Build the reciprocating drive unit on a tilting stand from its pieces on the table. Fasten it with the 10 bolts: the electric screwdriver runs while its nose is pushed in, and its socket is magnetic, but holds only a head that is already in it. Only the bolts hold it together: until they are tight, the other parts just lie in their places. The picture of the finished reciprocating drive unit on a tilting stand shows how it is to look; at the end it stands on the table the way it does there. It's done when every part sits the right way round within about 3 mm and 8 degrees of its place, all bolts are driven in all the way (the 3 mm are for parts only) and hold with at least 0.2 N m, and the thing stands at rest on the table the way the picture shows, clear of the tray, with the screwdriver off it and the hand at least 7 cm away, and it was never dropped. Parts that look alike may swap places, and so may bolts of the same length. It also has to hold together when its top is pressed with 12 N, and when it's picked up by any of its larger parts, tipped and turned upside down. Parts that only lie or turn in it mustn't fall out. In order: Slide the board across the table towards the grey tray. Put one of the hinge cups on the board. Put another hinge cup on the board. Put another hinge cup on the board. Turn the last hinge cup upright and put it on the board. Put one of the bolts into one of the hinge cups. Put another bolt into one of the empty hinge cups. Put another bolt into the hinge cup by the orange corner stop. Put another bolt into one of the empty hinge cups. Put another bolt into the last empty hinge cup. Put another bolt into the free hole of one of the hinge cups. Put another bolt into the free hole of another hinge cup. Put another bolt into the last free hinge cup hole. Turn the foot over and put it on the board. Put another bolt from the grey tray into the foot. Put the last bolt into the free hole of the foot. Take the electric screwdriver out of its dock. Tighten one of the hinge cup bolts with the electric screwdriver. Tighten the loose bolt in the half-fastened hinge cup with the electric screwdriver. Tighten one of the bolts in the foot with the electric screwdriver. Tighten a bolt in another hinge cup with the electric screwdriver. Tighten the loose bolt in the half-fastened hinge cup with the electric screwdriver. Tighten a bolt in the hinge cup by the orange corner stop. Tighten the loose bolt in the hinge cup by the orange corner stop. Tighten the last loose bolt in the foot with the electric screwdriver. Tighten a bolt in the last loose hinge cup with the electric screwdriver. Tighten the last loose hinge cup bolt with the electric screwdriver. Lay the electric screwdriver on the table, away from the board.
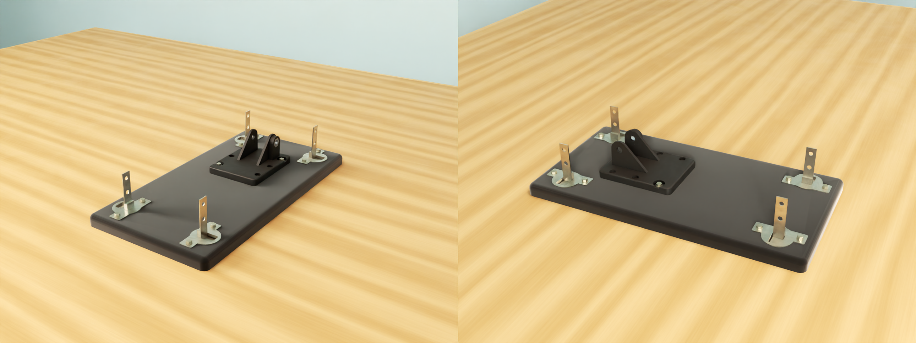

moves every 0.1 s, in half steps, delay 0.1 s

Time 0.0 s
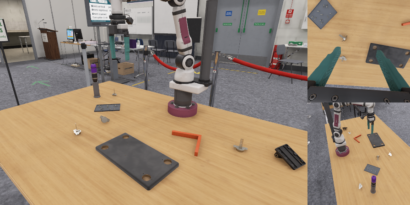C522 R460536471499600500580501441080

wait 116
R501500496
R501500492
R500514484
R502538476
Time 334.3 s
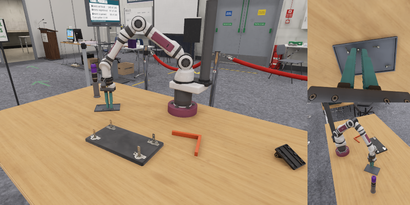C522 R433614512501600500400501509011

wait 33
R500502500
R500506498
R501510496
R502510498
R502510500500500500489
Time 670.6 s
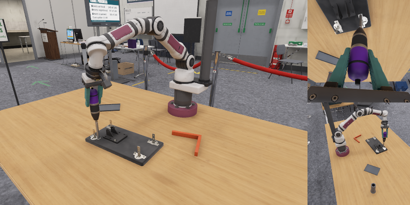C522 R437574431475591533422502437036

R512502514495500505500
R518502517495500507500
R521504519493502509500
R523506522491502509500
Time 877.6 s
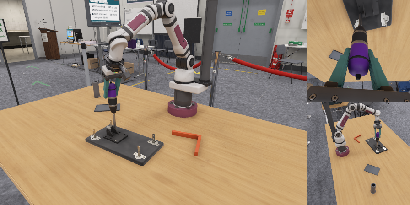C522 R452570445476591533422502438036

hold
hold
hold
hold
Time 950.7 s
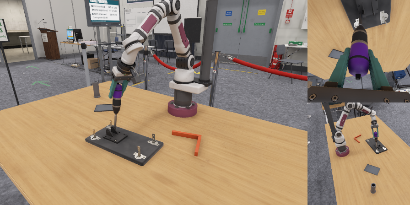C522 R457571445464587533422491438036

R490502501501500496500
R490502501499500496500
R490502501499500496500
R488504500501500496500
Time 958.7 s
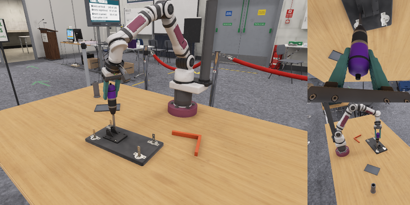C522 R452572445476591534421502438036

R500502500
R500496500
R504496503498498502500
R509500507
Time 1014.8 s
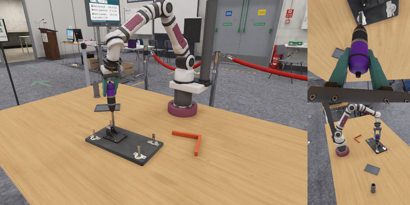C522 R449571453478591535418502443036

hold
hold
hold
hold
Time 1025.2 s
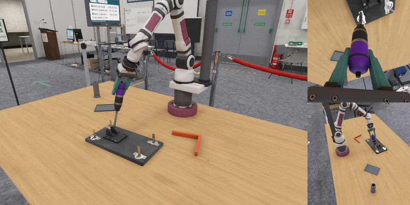C522 R459573458458587523421476444036

R522512513497502508500
R518510513495502505500
R517510511495502505500
R515508508497500506500
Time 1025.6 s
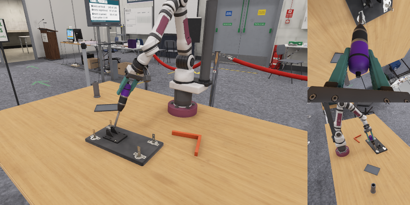C522 R463574460448583518424464446036

R509500505498500502500
R504492503500500500500
R502478498
R509462495
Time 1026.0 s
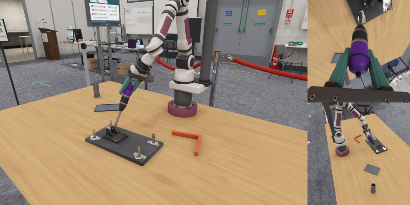C522 R465574461446582517425462447036

R526458490498500498500
R543462480497498495500
R565470467495496491500
R583480458494492487500
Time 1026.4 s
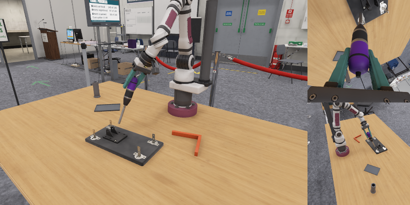C522 R472565458448584516424463446036

R594490453493488481500
R596496453490484474500
R594500453488482470500
R592498455488482470500
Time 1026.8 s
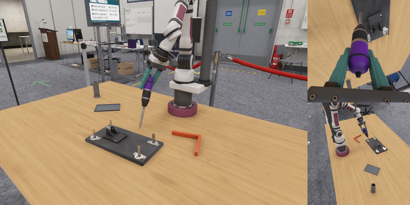C522 R492564449460592506425471441036

R591500457488482470500
R593502459489482468500
R593502461489482468500
R593500461488482470500
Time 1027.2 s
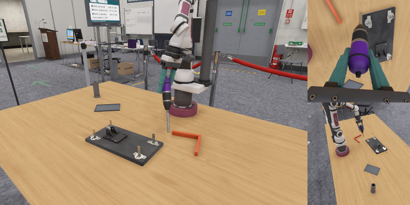C522 R512564440481598495428483432036

R593498459488482470500
R595500459489482468500
R597502460489482468500
R597502460486482470500
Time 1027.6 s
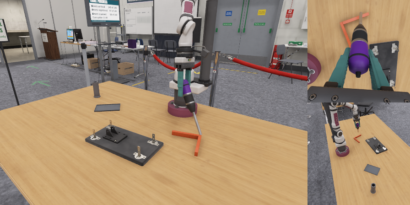C522 R532565431504599486435493424036

R595502459486482470500
R593500459489482468500
R593500459489482468500
R592502463489482468500
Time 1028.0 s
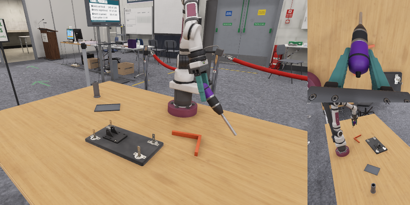C522 R552566423528594481445499416036

R594508463489482468500
R595514461487482468500
R591518461486482470500
R586520462488482470500
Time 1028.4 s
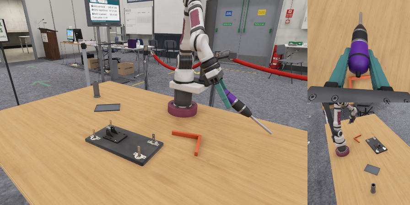C522 R572569414551583479457503410036

R584528466489482468500
R578534467489484468500
R571542470488484470500
R569550474488482470500
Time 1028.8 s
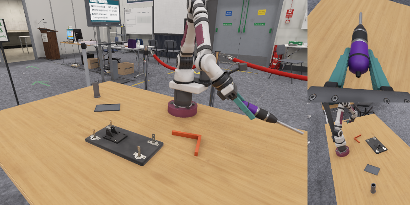C522 R590577407570568481471504405036

R562560479488482470500
R553570482488484470500
R541582484490488474500
R532590487493490481500
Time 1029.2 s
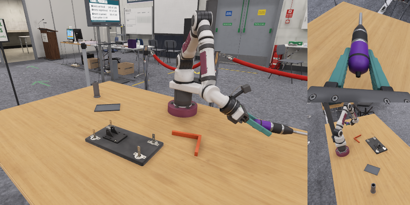C522 R603591402586550487484501401036

R522588491494494487500
R513580496495496491500
R506564501
R502546502500500498500
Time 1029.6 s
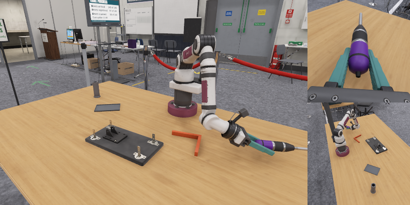C522 R607610400590542490490499401036

R498524502
R498508500
R500500500
hold
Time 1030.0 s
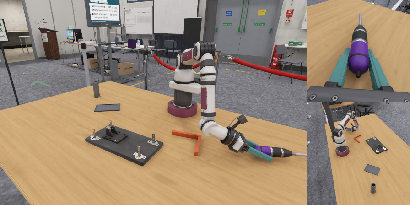C522 R607614400590542490489499401036

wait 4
R500498500498500498500
hold
R500500500500500498500
hold
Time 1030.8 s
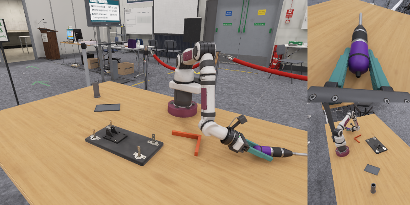C522 R607614400590541489489499401036

hold
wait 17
R500500500
R500504500
R500508500
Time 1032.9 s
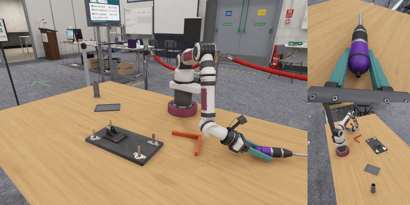C522 R607615400590541490489499401036

R500508500
R500504500
hold
hold
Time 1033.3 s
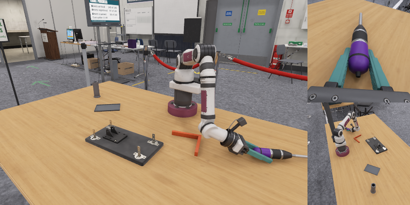C522 R607616400590541490489499401036

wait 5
R500500500500500500522
hold
hold
hold
hold
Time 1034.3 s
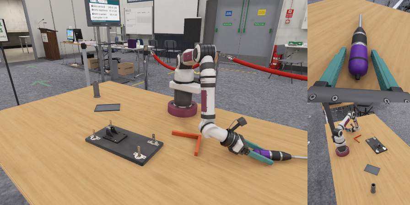C522 R607616400590542490489499401058

hold
R500498500
R500484502
R500466502
R498444500
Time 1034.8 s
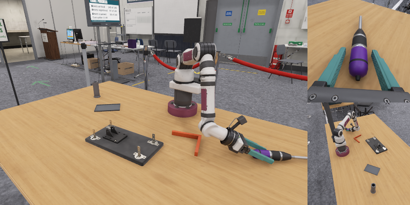C522 R607614401590541489489499401058

R498426498
R500422500
R502426502
R502442500
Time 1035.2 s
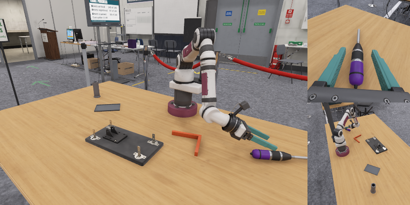C522 R607599401590542489489499401058

R502460498
R502480500
R500492500
R500498500
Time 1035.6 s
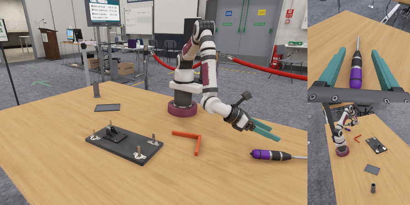C522 R607591401590542490489499401058

hold
hold
hold
hold
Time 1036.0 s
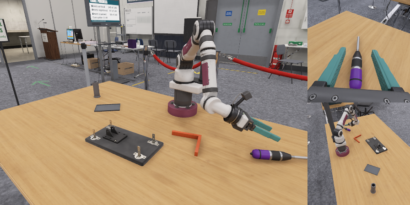C522 R607591400590541490489499401058

hold
hold
hold
hold
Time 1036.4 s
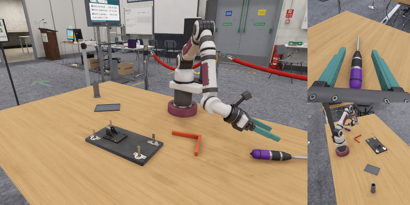C522 R607591400590541490489499401058

done
